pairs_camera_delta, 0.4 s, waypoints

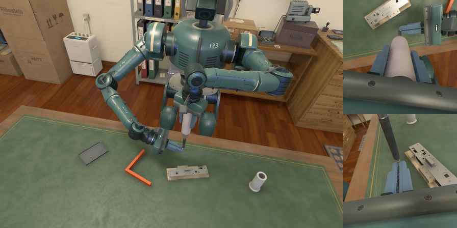R 38 157 888, 91 40 15, -18 68 -71, 2. L 60 31 762, -6 73 68, -82 -43 39, 37. Base. Camera 796, 6 -73 -68

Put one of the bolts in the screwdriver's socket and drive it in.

R: position x=+0 y=-3 z=-2 rotation rx=+0.0 ry=+0.0 rz=+0.0 grip=-2 | L: position x=+0 y=-1 z=-1 grip=-10 | base forward=+0 left=+0 turn_left=+0.0
